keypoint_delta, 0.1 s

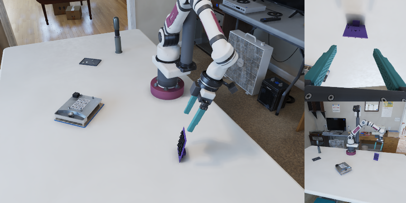R 120 543 652, -33 94 0, 1 1 -100, 80. Camera 721, 0 59 81, 100 0 0

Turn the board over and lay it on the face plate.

R534535503448474497449473497
